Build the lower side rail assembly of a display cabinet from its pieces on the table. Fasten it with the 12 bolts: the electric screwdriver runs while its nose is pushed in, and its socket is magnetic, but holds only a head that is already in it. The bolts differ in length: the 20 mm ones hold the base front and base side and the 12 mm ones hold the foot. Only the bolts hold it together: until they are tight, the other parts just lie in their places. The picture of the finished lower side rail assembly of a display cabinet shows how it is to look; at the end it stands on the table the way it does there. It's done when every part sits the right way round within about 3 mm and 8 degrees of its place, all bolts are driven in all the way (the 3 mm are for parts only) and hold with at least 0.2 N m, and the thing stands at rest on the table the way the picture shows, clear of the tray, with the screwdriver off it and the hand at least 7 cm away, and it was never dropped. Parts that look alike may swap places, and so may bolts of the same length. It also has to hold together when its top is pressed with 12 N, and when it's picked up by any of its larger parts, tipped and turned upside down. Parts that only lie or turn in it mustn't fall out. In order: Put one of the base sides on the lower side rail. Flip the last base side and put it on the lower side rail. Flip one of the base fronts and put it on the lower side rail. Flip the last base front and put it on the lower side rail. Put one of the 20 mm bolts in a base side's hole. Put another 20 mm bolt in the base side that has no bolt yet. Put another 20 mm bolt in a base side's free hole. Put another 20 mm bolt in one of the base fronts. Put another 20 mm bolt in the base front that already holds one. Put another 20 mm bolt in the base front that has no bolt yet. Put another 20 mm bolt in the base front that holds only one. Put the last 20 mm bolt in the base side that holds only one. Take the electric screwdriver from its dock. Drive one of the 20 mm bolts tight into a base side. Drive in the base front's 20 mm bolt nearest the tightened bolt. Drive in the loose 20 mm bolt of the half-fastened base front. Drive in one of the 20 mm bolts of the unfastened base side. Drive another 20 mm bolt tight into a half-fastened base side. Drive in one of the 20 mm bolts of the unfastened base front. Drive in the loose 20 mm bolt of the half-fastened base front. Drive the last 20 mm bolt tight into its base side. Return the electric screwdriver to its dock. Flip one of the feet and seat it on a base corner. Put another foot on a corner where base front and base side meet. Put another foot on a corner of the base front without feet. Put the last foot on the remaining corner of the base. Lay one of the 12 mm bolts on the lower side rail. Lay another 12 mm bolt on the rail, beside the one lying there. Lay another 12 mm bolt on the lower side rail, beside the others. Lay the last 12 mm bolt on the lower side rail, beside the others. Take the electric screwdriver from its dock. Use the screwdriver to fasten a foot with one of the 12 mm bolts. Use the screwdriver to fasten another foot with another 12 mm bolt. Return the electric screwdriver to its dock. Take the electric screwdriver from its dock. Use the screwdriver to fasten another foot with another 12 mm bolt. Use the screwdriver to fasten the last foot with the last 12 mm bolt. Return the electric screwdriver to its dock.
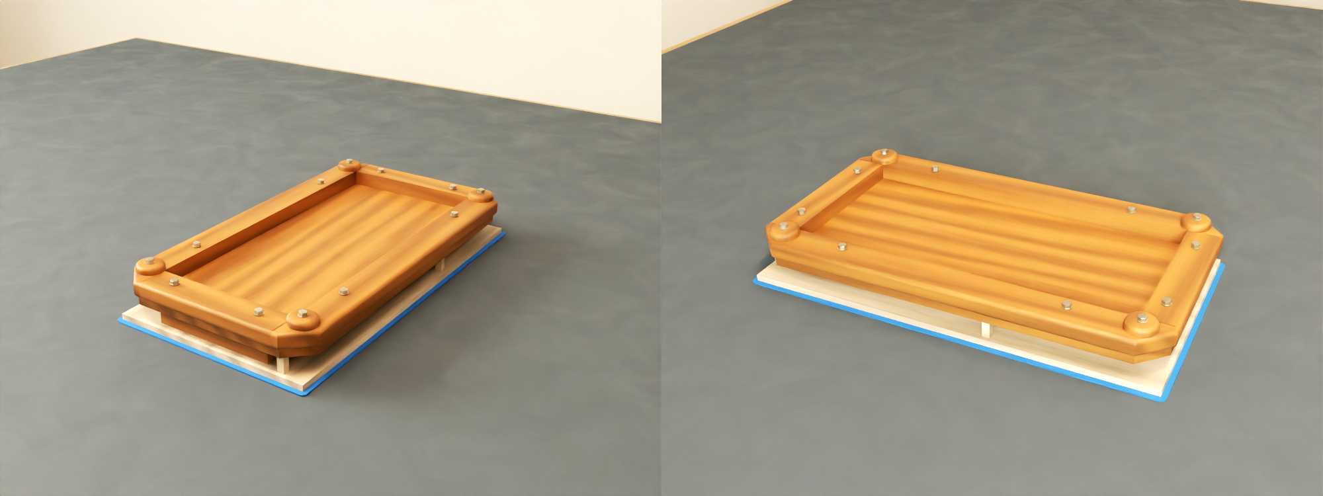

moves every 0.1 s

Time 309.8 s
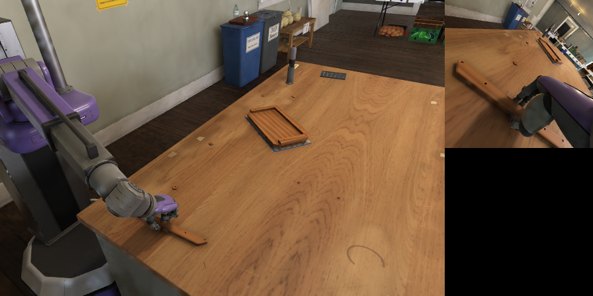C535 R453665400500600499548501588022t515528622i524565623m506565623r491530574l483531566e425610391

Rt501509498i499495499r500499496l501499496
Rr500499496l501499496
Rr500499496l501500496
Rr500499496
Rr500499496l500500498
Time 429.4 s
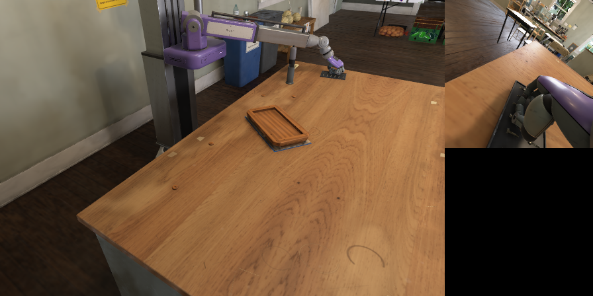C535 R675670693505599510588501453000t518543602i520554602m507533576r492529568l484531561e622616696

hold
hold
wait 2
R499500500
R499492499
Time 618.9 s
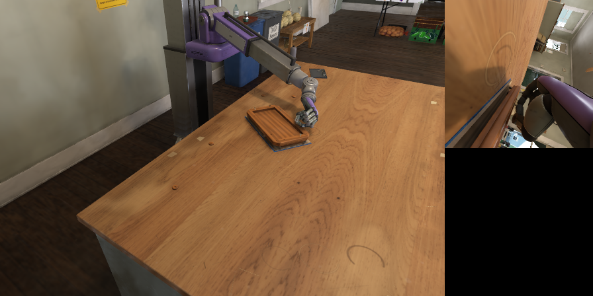C535 R580657520426541447558500419000t518542603i520554603m507534580r492530572l483531564e585626587

Rt500498500r499500499l500500499
Rt500495501i499505501m500501503r500501502l500501502
Rr500501503
Rm500501503r500501504
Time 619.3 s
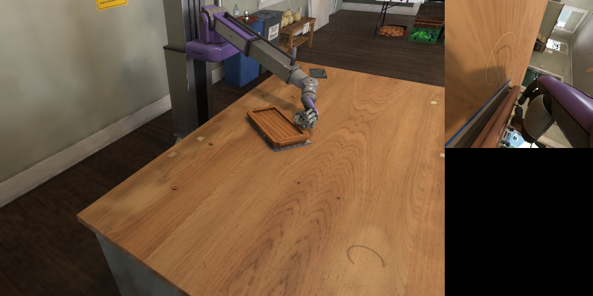C535 R580657520426541447558500419000t517538604i519559603m507535582r491531574l482532566e585626587

Rm499501503r500501503l500501502
Rt500497500i500503501m499501503r500501503l500501505
Rm500501503
Rm500501502l500500503
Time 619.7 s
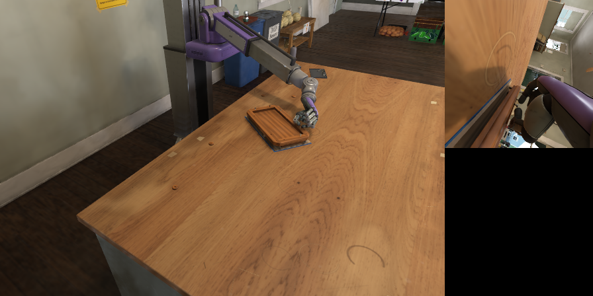C535 R580657520426541447558500419000t518535604i519561604m506536586r491532578l482533570e585626587

hold
R500498501
R501497502
R502494503
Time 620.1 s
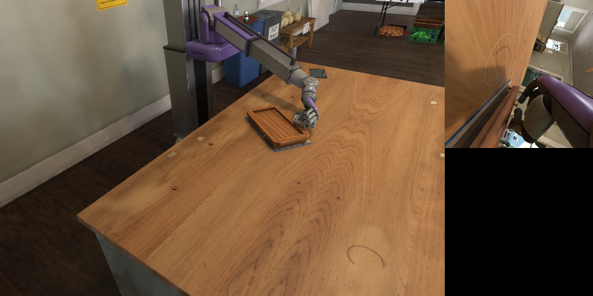C535 R580657520426541447558500419000t518535604i519562604m506536587r491532578l482532570e585626587

R504491504t500501501i500498500
R504484507500501498500t500502499i500498499m500499499r500499499
R505477511500503494500t500502499i500498499m500499497r500499496l501499498
R510478525499507486500t500502499i500498499m500498496l501499497
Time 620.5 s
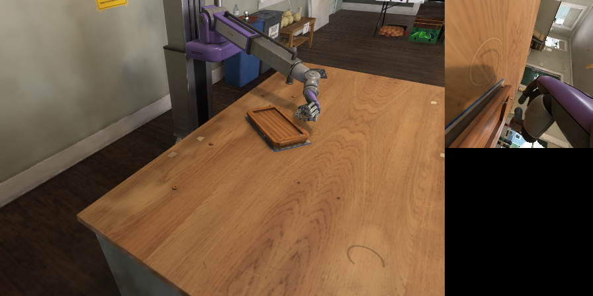C535 R582650524427545449556497417000t518536603i519560604m506536585r491531577l482532569e586620590

R516485540498511478500m500498496r500499496l501499497
R519490548498513474500t500500501i500500501m500501503r500500502l500501502
R520491550499514473500t500499501i500501501m500501503
R519491549499514474500
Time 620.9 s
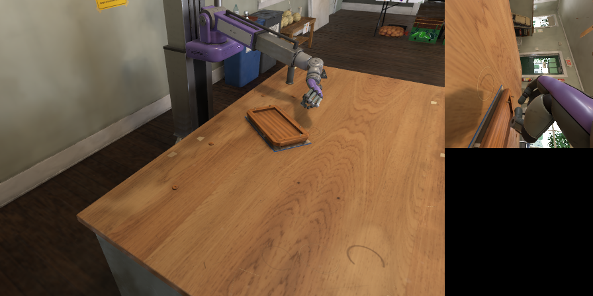C535 R591647543439569460535478409000t518536604i519559604m506536586r491531578l482532569e591612604

R518490548499515475500m500501502l500501502
R519490549500516475500m500501501
R518491548501516475500l500500501
R518493548501516476500
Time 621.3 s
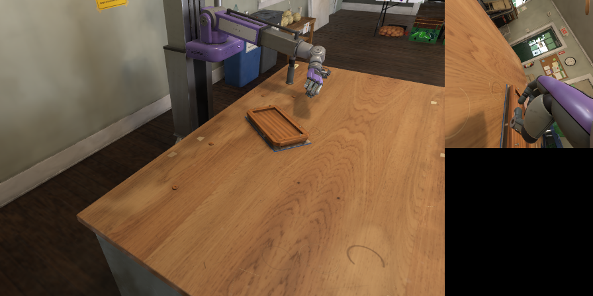C535 R599644563460587471506471405000t518536604i519560604m506536587r491531578l482532570e595604619

R518495549501516477500
R519498550502516479500
R519498549503517480500
R519498549503517480500
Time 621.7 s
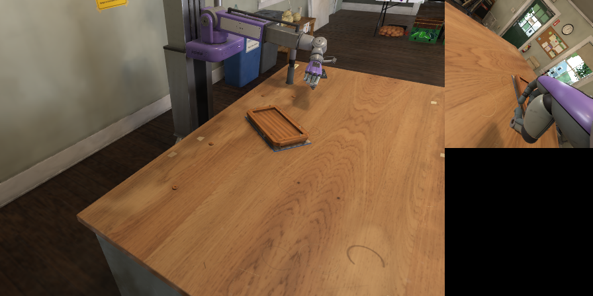C535 R608643584482596480475475406000t518536604i519560604m506536587r491531578l482532570e599599633

R518498549503517481500
R518499549503517483500
R519500549503518484500
R520500549504518485500
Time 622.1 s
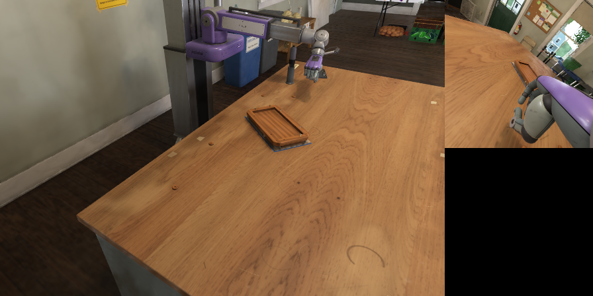C535 R616643604501599485449487415000t518536604i519560604m506536587r491531578l482532570e604596647

R520500549504518486500
R520500550504517488500
R520500550504515490500
R520500550503509492500
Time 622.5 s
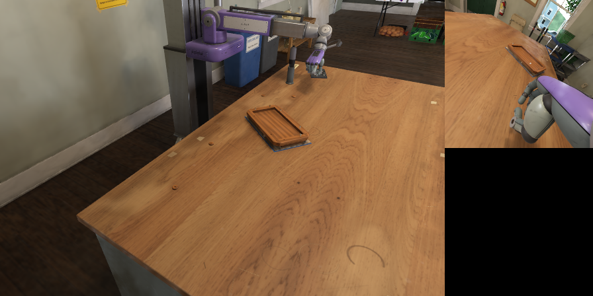C535 R625643625514598487431501428000t518536604i519560604m506536587r491531578l482532570e611593661

R520499549502503495500
R521499550502498497500
R522500550502494498500
R521501549501492499500
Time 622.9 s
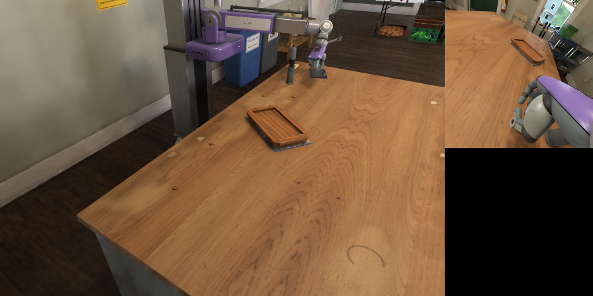C535 R634644645519598490433505425000t518536604i519560604m506536587r491531578l482532570e616592677

R520502548501491500500
R520506548501490501500
R520510548501490502500
R520514547501491503500
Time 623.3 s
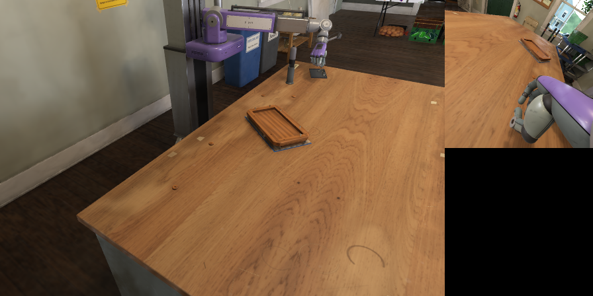C535 R643647665518598492444504417000t518536604i519560604m506536587r491531578l482532570e621595694

R520517546501491503500
R519519545501491503500
R518521544501492503500
R519522545501492503500
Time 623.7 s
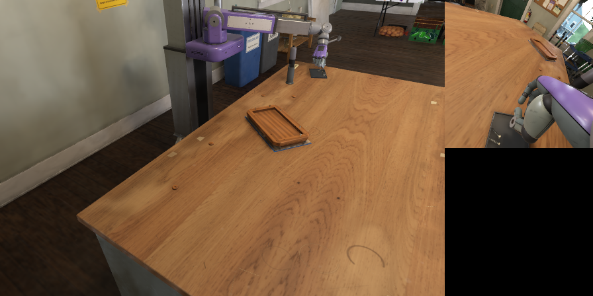C535 R651655684513599495454501411000t518536604i519560604m506536587r491531578l482532570e628602711

R519522544501492503500
R516521538500493503500
R513519530500495502500
R508517518501497501500
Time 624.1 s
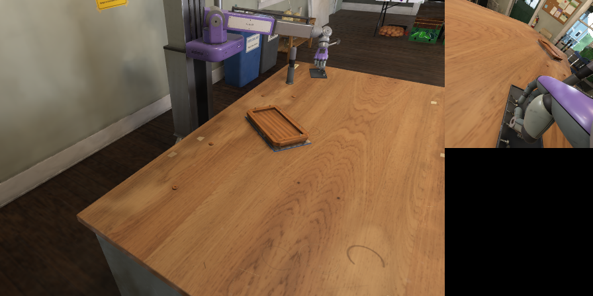C535 R657664699510599495462499408000t518536604i519560604m506536587r491531578l482532570e634610725

R503516507501498501500
R500510502
hold
hold
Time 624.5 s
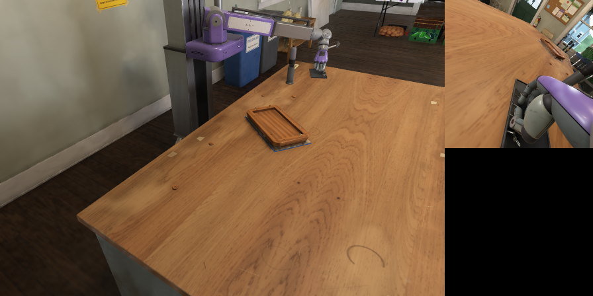C535 R658668700509599496463500407000t518536604i519560604m506536587r491531578l482532570e635614726

hold
hold
hold
hold
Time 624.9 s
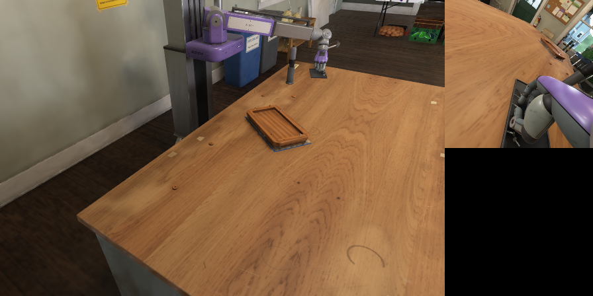C535 R658668700509599496463500407000t518536604i519560604m506536587r491531578l482532570e635614726

R499499499
R498501498500500499500
R497503498
R497505498
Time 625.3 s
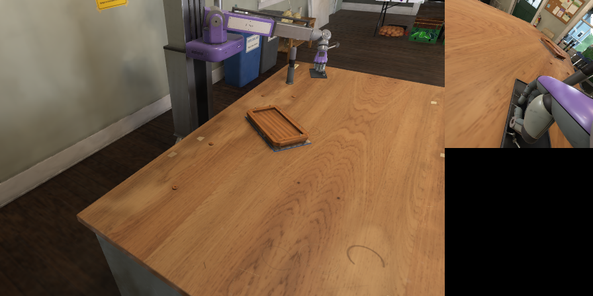C535 R657669699510599496463500407000t518536604i519560604m506536587r491531578l482532570e635614726

R498505499
R499503499
R499503500
hold
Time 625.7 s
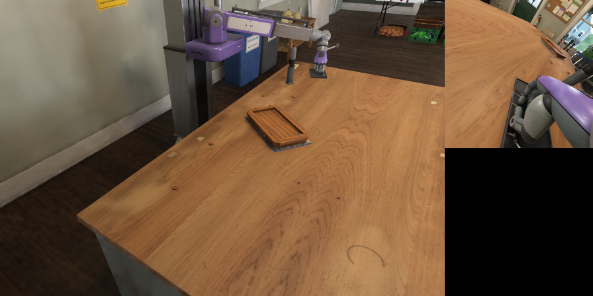C535 R657670699510599496463500407000t518537603i519559604m506536587r491531578l482532570e634615726

R499502500t499498502
R500501500
Rt499499502i500499500
Rt500500501
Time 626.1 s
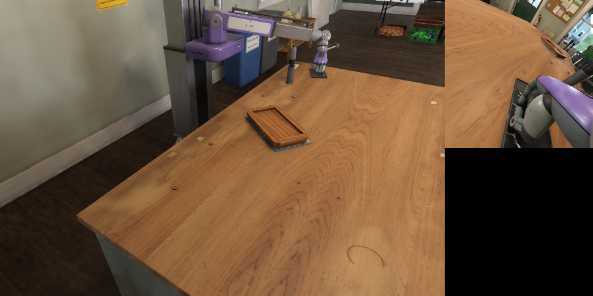C535 R657670699510599496463500407000t518538603i519559604m506536587r491531578l482532570e635615726

Rt500502499i500496498m500499498r500500497l501500498
R499501500t500505498i501494497m500498496r500499496l501499496
Rt500504499i501496498m500498496r500499496l502499496
Rt500504499i501497498m500498496r500499496l502499496
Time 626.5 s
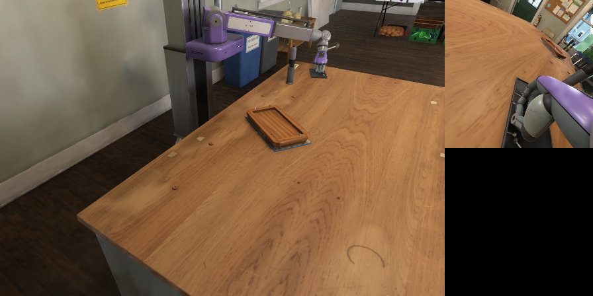C535 R657670699510599496463500407000t518542601i520555602m506534583r491530575l483531566e635615726

Rt500503500i500497499m500498496r500499496l501500496
Rm500499496r500499496l501499496
R499500499t500503499m500499496r500499496l501499496
Rt500504498i501497498m500499496r500499496l501500496
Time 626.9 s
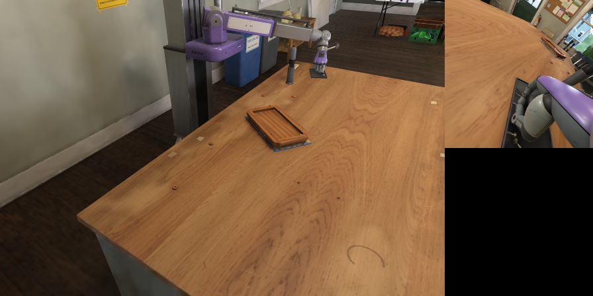C535 R657670699510599496463500407000t518542602i520554602m507533578r492529571l484530562e635615726

Rm500499496r500499496l500500497
Rm500499496r500499496l500500498
Ri500497499m500499496r500500496l500500498
Rm500500496r500500496
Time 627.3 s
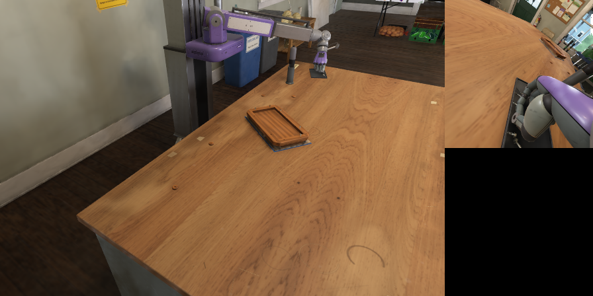C535 R657670699510599496463500407000t518543602i520554602m507532573r492528566l484530557e635615726

Rl500501499
Rm500501498r500500497
R499501500
Rm500500499r500501498
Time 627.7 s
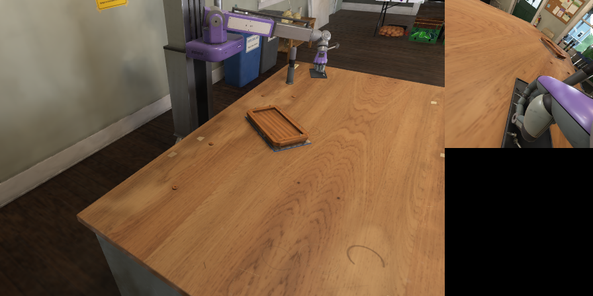C535 R657670699510599496463500407000t518543602i520554602m507533570r492528564l483531556e635615726

hold
hold
hold
R499498500
R499490500
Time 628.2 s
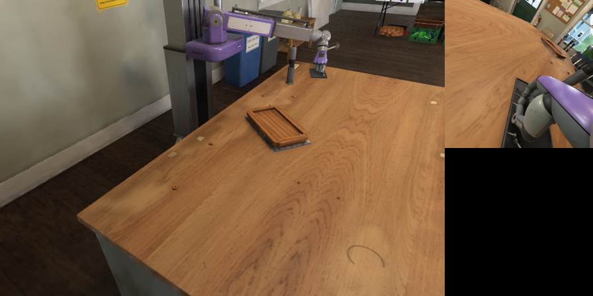C535 R657670699510599496463500407000t518543602i520554602m507532570r492529564l483531556e634615726

R496481495500501499500
R488474482500503498500
R481471470501504497500
R476471462
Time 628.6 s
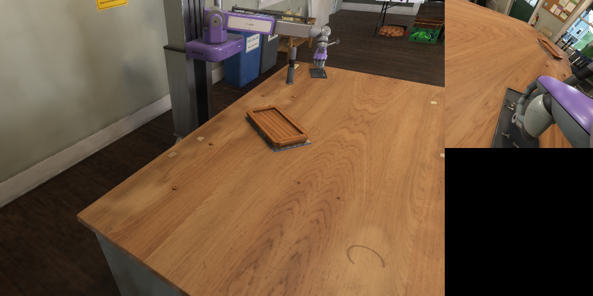C535 R653661693512599496460501408000t518543602i520554602m507532570r492529564l483531556e630607720

R474472459500499498500t501505498
R474474457499495499500
R474476456499492500500
R473478455499490501500i501496498
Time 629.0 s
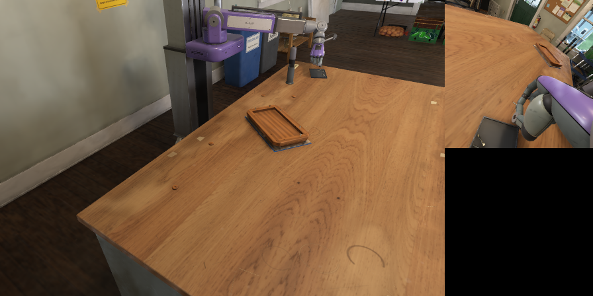C535 R643650676514599497465502406000t518543603i520554603m507532570r492529564l483531556e617598705

R472481455498490502500t500504497
R471485455497490503500
R471489454497490504500
R471494454497491506500
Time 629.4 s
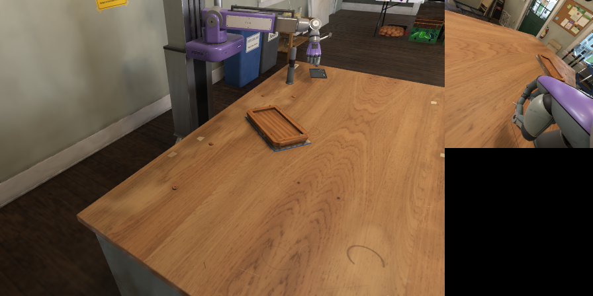C535 R632644657510599497479499402000t518543603i520553603m507532570r492529564l483531556e604593691

R470497453497491507500
R470499453497491507500
R469500454497492507500
R469501456496492507500
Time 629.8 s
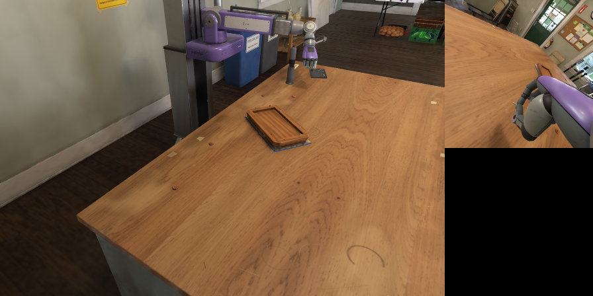C535 R619643638501600494492494400000t518543603i520553603m507532570r492529564l483531556e593593677

R467501456496492508500
R467500457496493508500t500505496
R467499457497493508500i500497498
R466498457497493509500
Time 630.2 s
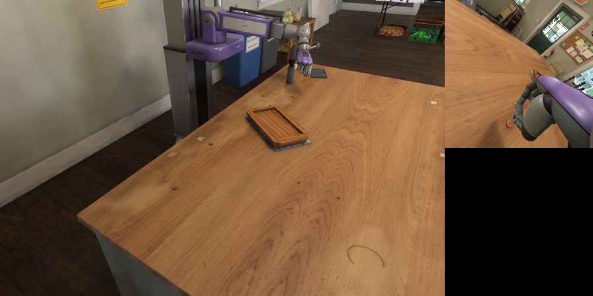C535 R606644620491599489505489401000t518543603i520553603m507532570r492529564l483531556e583594664

R465499458496493509500
R465500459496493510500
R463500459496493510500
R463500459497493511500
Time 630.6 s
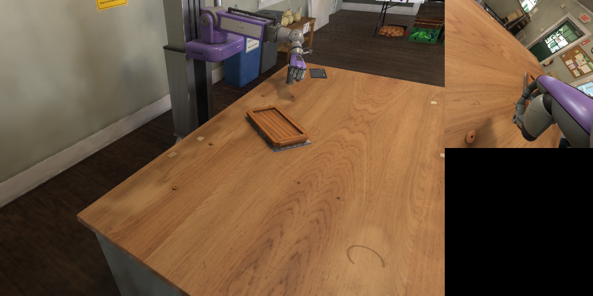C535 R591643602479596483517486402000t518543603i520554603m507532570r492529564l483531556e573595652

R462501460497493511500
R462501461497493511500
R461501463497493511500
R461502463497493512500
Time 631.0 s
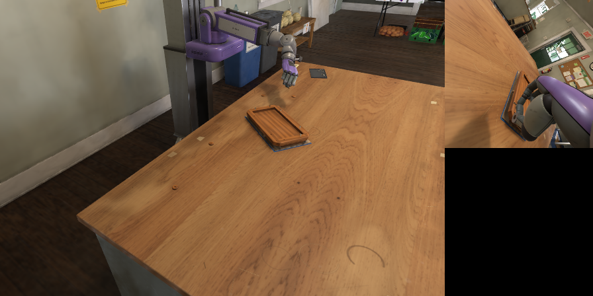C535 R575644586466591477529487405000t518543603i520554603m507532570r492529564l483531556e562597640

R461504464497493513500
R461506464498493514500
R461508465499493514500
R462509465499492515500
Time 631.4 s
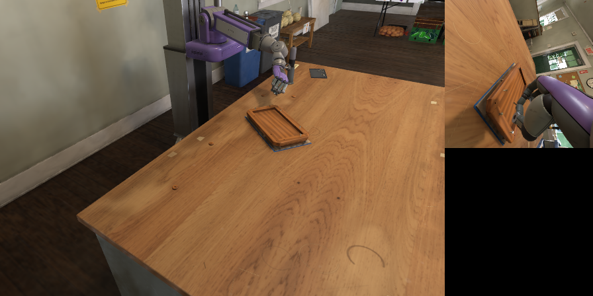C535 R559646571452583471540491409000t518543603i520554603m507532570r492529564l483531556e553601629

R461510465499493515500
R460510465500495513500
R460509465500498509500
R462508467500502505500
